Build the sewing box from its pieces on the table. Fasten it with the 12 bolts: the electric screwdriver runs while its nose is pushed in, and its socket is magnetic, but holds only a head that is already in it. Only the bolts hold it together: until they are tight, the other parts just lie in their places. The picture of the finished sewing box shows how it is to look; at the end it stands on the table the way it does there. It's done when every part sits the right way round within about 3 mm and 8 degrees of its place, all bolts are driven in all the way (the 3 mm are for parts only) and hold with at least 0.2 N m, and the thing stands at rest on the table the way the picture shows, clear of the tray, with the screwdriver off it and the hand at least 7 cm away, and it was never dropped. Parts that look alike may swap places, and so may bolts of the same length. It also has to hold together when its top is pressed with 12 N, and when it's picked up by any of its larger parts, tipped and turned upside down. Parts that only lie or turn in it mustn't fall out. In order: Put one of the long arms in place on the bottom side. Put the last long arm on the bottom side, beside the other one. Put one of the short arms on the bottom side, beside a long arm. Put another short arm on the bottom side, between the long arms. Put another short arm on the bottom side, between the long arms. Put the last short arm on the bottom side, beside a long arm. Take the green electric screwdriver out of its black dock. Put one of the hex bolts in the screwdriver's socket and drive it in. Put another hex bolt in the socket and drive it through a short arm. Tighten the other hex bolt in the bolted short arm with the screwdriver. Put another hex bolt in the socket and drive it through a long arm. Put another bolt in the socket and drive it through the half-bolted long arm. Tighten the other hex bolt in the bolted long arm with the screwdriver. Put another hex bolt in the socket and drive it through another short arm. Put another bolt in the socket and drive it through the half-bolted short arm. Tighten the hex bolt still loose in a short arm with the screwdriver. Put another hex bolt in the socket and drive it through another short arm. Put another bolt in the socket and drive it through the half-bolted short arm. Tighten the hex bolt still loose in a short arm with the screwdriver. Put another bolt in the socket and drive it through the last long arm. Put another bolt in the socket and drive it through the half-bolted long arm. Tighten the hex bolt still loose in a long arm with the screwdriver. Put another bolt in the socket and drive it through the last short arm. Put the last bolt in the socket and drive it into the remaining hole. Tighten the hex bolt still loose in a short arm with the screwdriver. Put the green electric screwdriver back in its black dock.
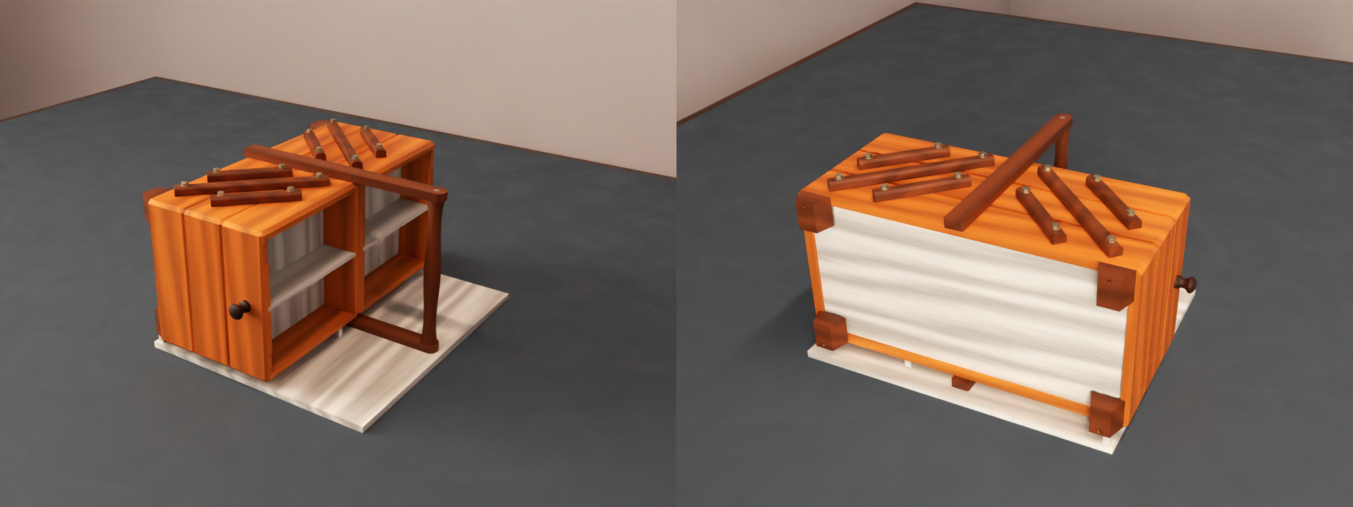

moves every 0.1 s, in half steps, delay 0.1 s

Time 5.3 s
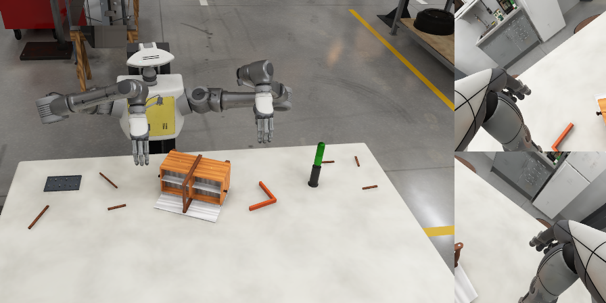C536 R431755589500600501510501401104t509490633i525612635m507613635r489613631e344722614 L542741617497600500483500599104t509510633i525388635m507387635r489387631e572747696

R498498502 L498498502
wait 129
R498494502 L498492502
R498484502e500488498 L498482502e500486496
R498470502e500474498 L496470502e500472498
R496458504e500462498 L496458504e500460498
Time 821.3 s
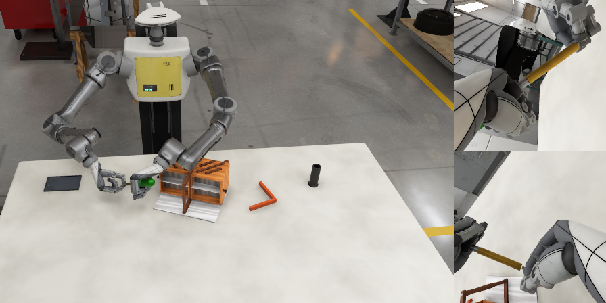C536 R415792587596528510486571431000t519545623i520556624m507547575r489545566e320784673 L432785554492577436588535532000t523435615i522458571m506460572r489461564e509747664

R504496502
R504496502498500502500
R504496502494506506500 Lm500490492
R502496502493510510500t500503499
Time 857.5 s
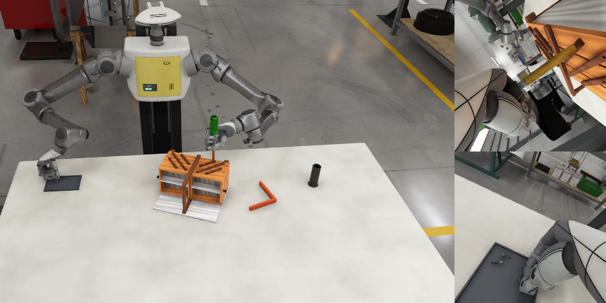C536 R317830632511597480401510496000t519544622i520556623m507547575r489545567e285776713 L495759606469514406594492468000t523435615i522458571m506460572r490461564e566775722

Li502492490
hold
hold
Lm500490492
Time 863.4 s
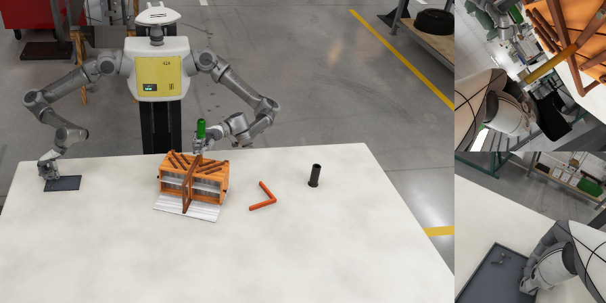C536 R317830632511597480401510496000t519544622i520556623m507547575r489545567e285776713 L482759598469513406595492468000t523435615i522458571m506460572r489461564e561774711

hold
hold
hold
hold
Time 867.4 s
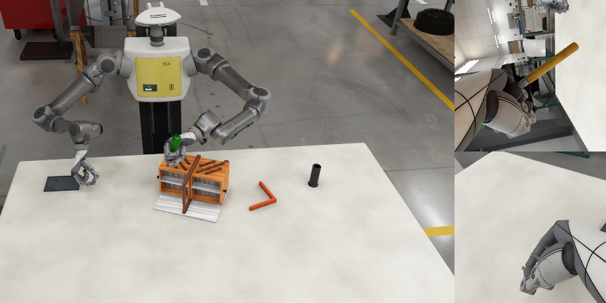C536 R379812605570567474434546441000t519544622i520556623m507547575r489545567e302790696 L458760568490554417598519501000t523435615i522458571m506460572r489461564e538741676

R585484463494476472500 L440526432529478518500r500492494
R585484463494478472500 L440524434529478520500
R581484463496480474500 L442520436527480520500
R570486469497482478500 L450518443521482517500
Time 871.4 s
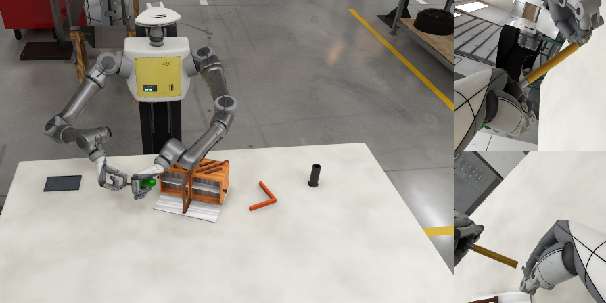C536 R414794587591541493468558425000t519544622i520556623m507547575r489545567e320788675 L433785554493576436588535532000t523435615i522458571m506460572r489461564e510746664

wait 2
Ri500499500
hold
Lm500490492
Ri500498499
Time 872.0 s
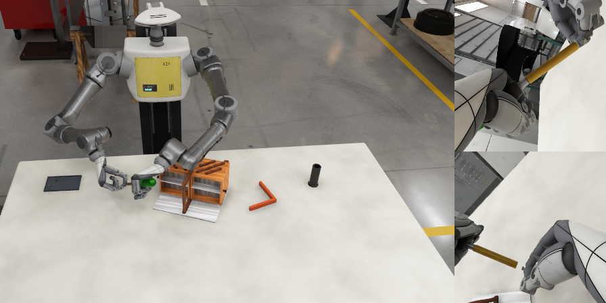C536 R414794587591541493468558425000t519544622i520556624m507547575r489545567e320788675 L433785554493577436588535532000t523435615i522458571m506460572r489461564e510746664

Li501492490
hold
hold
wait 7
R500498502504500496500
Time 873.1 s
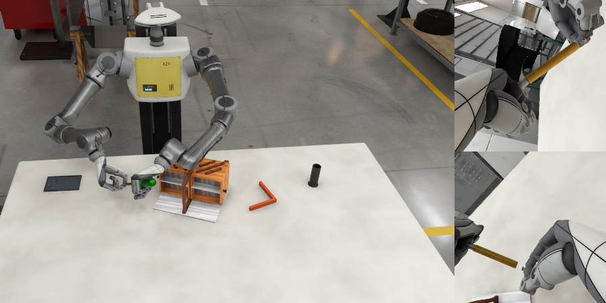C536 R414794587591541493468559426000t519544622i520556624m507547575r489545567e320788675 L433785554493576436588535532000t523435615i522458571m506460572r489461564e510746664

R500496498513498489500 Lm501490492
R502494496521496481500
R504494498527496480500
R502496500525496484500
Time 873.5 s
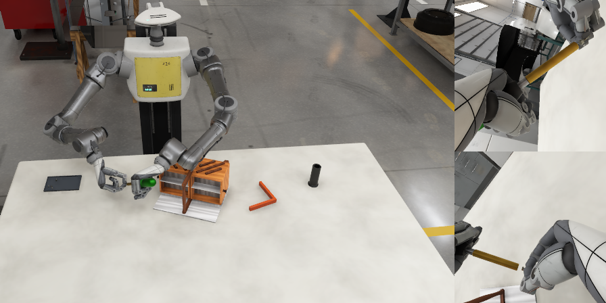C536 R415793587596529501478574436000t519544622i520556624m507547575r489545567e321787674 L433785554493577436588535532000t523435615i522458571m506460572r489461564e510746664

R502496502513496491500
Lm500490492
hold
hold
hold
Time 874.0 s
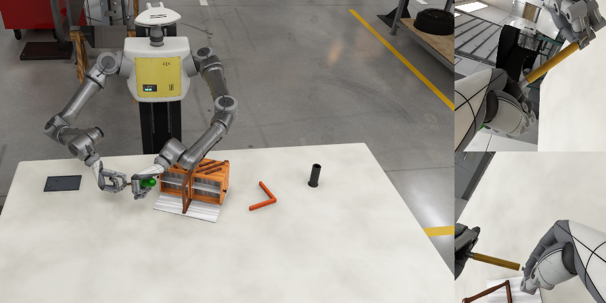C536 R415793587596526503481577439000t519544622i520556624m507547575r489545567e321786673 L433785554493576436588535532000t523435615i522458571m506460572r489461564e510745664

Lm499490492
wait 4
Rt500502500
hold
hold
Rt500502499i501497499
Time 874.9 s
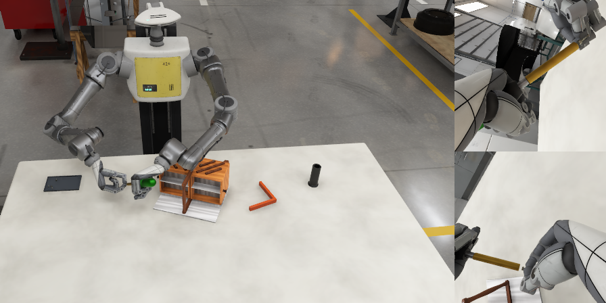C536 R415793587596526503481577439000t519544623i520556624m507547575r489545567e321786673 L433785554493577436588535532000t523435615i522458571m506460572r489461564e510746664

Rt500502499
Rt500502499
hold
hold
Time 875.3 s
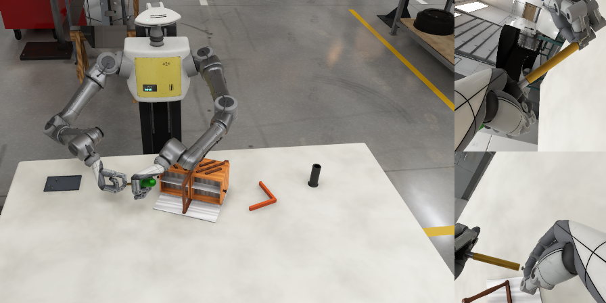C536 R415793587596526503481577439000t519544623i520556624m507547575r489545567e321786673 L433785554493576436588535532000t523435615i522458571m506460572r489461564e510746664

hold
R502498502498502502500
R504496502496506506500 Lm500490493
R504494502493508508500
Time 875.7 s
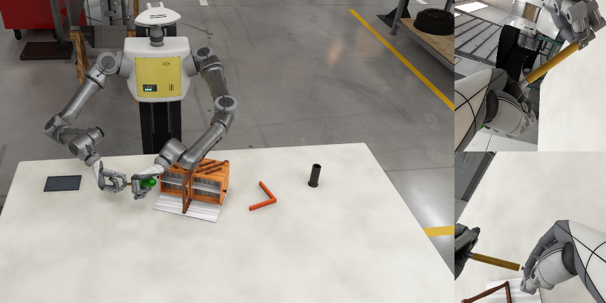C536 R415793587596529500477575438000t519544623i520556624m507547575r489545567e321786673 L433785554493577436588535532000t523435615i522458571m506460572r489461564e510746664

R504494502
R504496502
hold
R502496500
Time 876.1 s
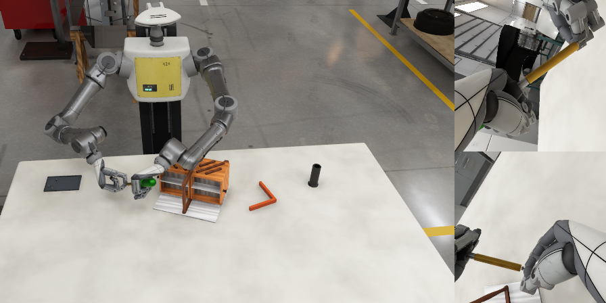C536 R416792587595530498476574437000t519544623i520556624m507547575r489545567e321787673 L433785554493576436588535532000t523435615i522458571m506460572r489461564e510746664

R504494500 Lm500490492
R504494502498502504500
R502496504493508510500
R502496504494506506500
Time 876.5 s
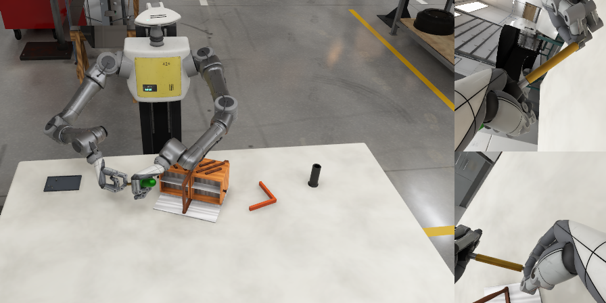C536 R416792586594533495472572436000t519544623i520556624m507547575r489545567e322786673 L433785554493577436588535532000t523435615i522458571m506460572r489461564e510746664

R500498500504494494500
R500498498513486487500
R500496500511488487500
hold
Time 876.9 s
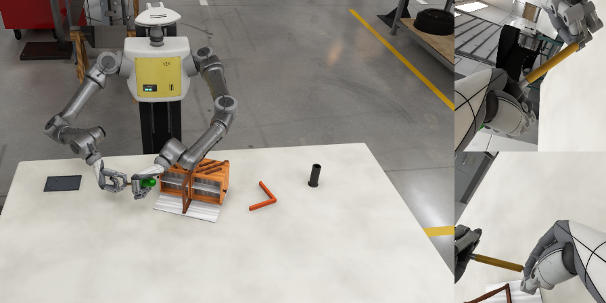C536 R416792586597526503482577439000t519544623i520556624m507547575r489545567e322785672 L433785554493577436588535532000t523435615i522458571m506460572r489461564e510746664

R504494504498502502500 L502494506498500498500
R506496504496506506500
R506496504494506506500
R504498502496504506500 L500498504500500500500
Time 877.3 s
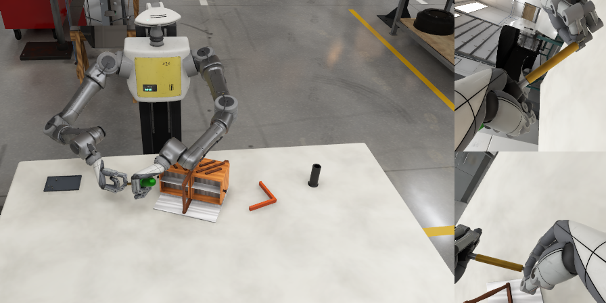C536 R416792586596529499477574437000t519544623i520556624m507547575r489545567e322786673 L434785554493576436588535532000t523435615i522458571m506460572r489461564e510745664

R502500500 L500498504
hold
R502498500498500500500
R500496500
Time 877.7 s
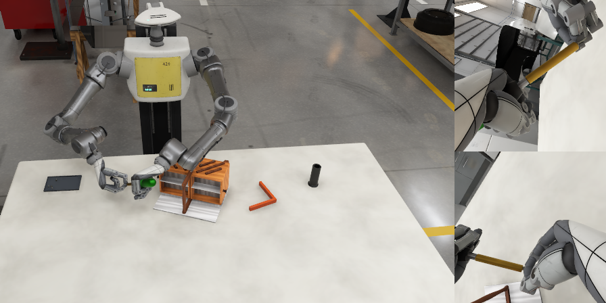C536 R416792586595530498476574437000t519544623i520556624m507547575r489545567e322786673 L433785554493576436588535532000t523435615i522458571m506460572r489461564e510746664

R498494500
R498494502500502502500
R500494504496506506500
R504494504491508507500
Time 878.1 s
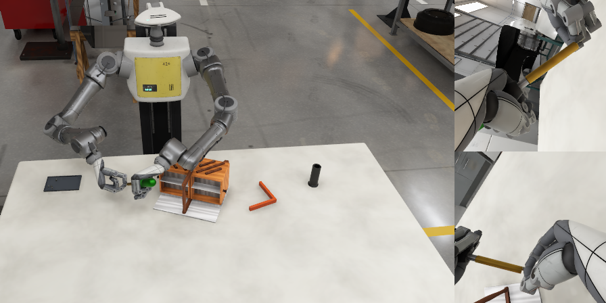C536 R415792586595532496473572436000t519544623i520556624m507547575r489545567e321786673 L433785554493577436588535532000t523435615i522458571m506460572r489461564e510746664

R506494506489510511500
R506496506491508509500
R506500504500500500500e502496496
R504502500511490489500
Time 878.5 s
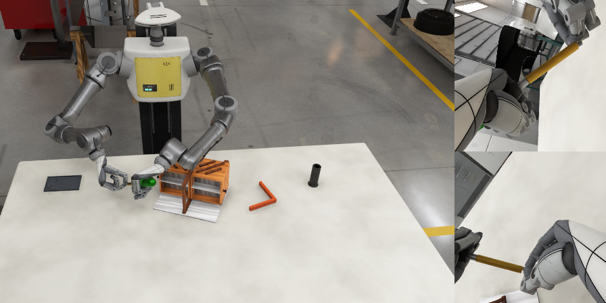C536 R416792586593536491467568435000t519544623i520556624m507547575r489545567e322786673 L433785554493576436588535532000t523435615i522458571m506460572r489461564e510746664

R500500496515484483500t501503499
R500498496517482481500
R502496498513484485500
R502496500507490492500
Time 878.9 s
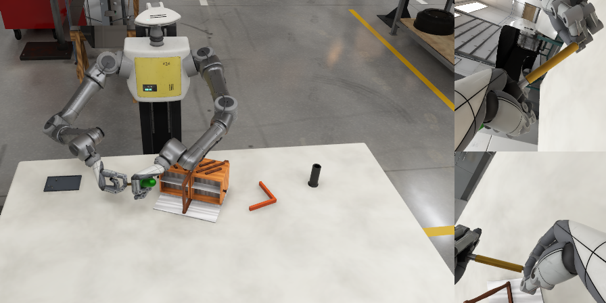C536 R416792586597524506484579440000t519544623i520556624m507547575r489545567e322784672 L433785554493576436588535532000t523435615i522458571m506460572r489461564e510746664

R502494504498502502500
R502496506491508509500
R501498508489510511500t501502499
R499498508491510509500t501502499
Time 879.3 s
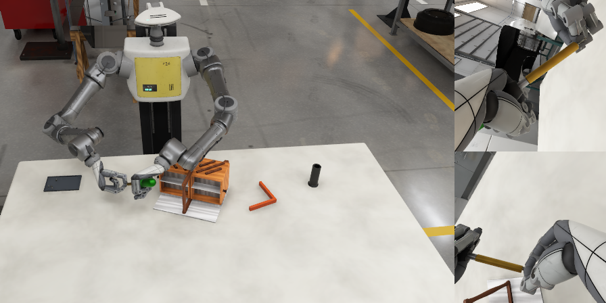C536 R416792586596528501479575438000t519544623i520556624m507547575r489545567e321785673 L433785554493576436588535532000t523435615i522458571m506460572r489461564e510746664

R497500508t501502499
R497502508t501503499
Rt501503499i500498499
Rt501503499
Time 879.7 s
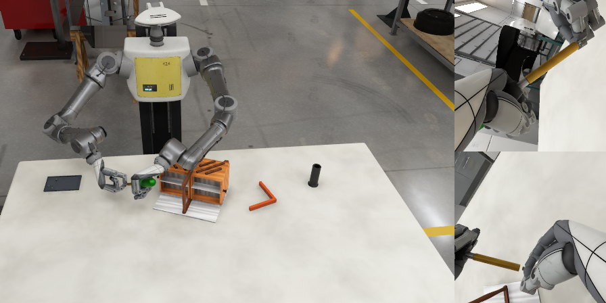C536 R415793587595530498476574437000t519544623i520556624m507547575r489545567e320786674 L433785554493576436588535532000t523435615i522458571m506460572r489461564e510746664

Rt501503499 Lm500490491
Rt501503499
Rt501503499
Rt501503499
hold
Rt501502499
Rt501502499 Lm500490492
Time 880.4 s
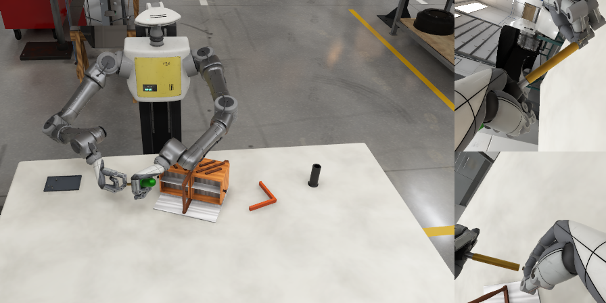C536 R415793587595530498476574437000t519544623i520556624m507547575r489545567e320786674 L433785554493576436588535532000t523435615i522458571m506460572r489461564e510746664

Rt501502499
Rt501503499
Rt501503499
Rt501503499
Rt501503499
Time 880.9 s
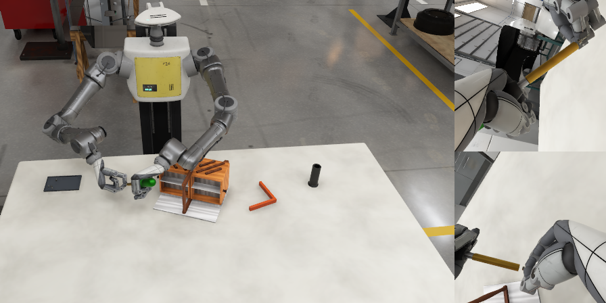C536 R415793587595530498476574437000t519544623i520556624m507547575r489545567e320786674 L433785554493576436588535532000t523435615i522458571m506460572r489461564e510746664

hold
Rt501502499
Rt501502499
Rt501502499
Rt501503499
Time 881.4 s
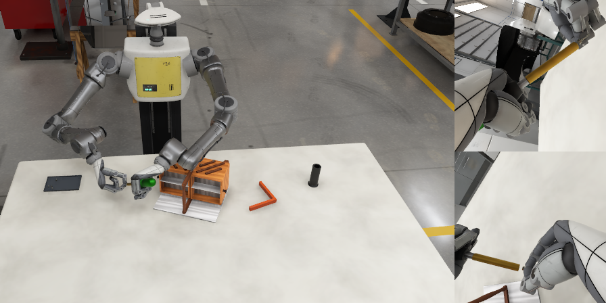C536 R415793587595530498476574437000t519544623i520556624m507547575r489545567e320786674 L433785554493576436588535532000t523435615i522458571m506460572r489461564e510746664

Rt501503499
Rt501503499
R502498502498500500500t501503499
R502500504494500498500t501502499
R502500504492502495500t501502499
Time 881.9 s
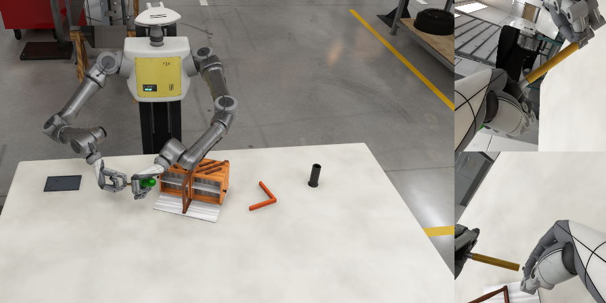C536 R415793587596529498476573436000t519544623i520556624m507547575r489545567e320786674 L433785554493576436588535532000t523435615i522458571m506460572r489461564e510746664

R502498502490502495500t501502499
R502498502492500495500t501503499
R504498504496500498500t501503499
Rt501503499
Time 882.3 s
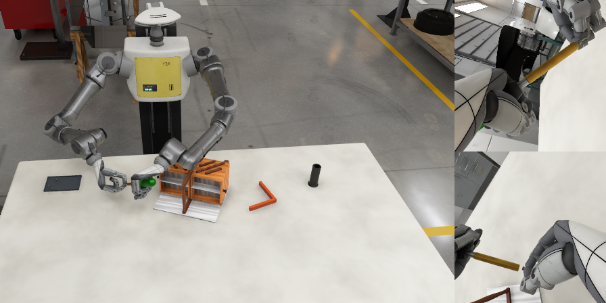C536 R415793587596526496478570432000t519544623i520556624m507547575r489545567e320789676 L433785554493576436588535532000t523435615i522458571m506460572r489461564e510746664

Rt501503499
Rt501502499
Rt501502499
Rt501502499
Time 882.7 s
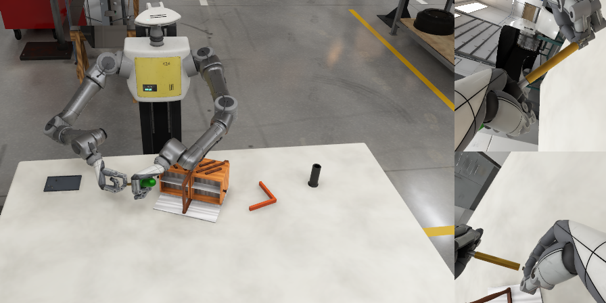C536 R416793587596526496478570432000t519544623i520556624m507547575r489545567e320789676 L433785554493576436588535532000t523435615i522458571m506460572r489461564e510746664

Rt501503499
Rt501503499
Rt501503499
Rt501503499
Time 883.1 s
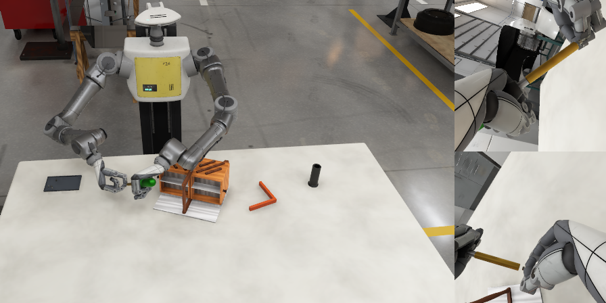C536 R416793587596526496478570432000t519544623i520556624m507547575r489545567e320789676 L433785554493576436588535532000t523435615i522458571m506460572r489461564e510746664

Rt501502499
Rt501502499
Rt501503499
Rt501503499
Rt501503499
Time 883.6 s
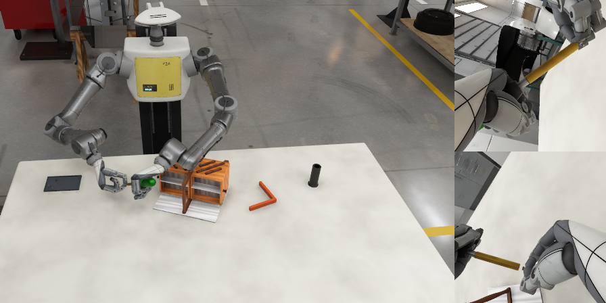C536 R416793587596526496478570432000t519544623i520556624m507547575r489545567e320789676 L433785554493576436588535532000t523435615i522458571m506460572r489461564e510746664

Rt501502499
Rt501502499
Rt501503499
R502498500502496496500t501503499
R502496498509492493500t501503499
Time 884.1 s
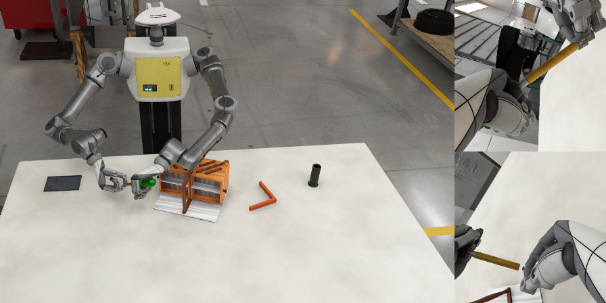C536 R416793587597525497479571432000t519544623i520556624m507547575r489545567e320789676 L433785554493576436588535532000t523435615i522458571m506460572r489461564e510746664

R502496498509492493500t501502499
R504496500t501502499
R504496500t501503499 Lm500490493
Rt501503499
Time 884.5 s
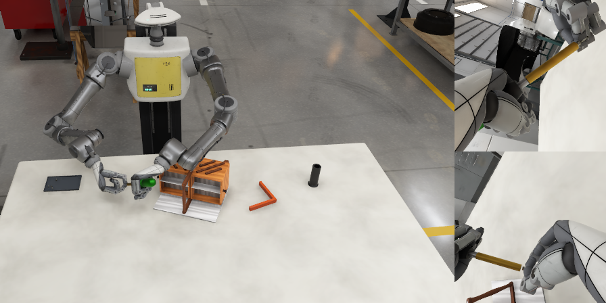C536 R416793586598522501484574435000t519544623i520556624m507547575r489545567e320788675 L433785554493576436588535532000t523435615i522458571m506460572r489461564e510746664

R502496502t501503499
R502494500t501502499
R502496500502496496500t501502499 Lm500490492
R502498500509490491500t501503499
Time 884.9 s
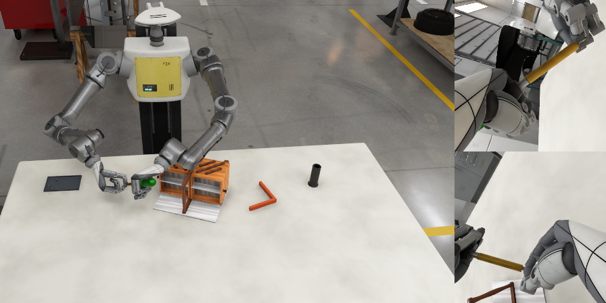C536 R417792586598521503486575435000t519544623i520556624m507547575r489545567e321787674 L433785554493576436588535532000t523435615i522458571m506460572r489461564e510746664

R500498500504496496500t501503499e501490492
R500494504491508509500t501503499
R502492506487514515500t501503499
R502492504489512511500t501502499
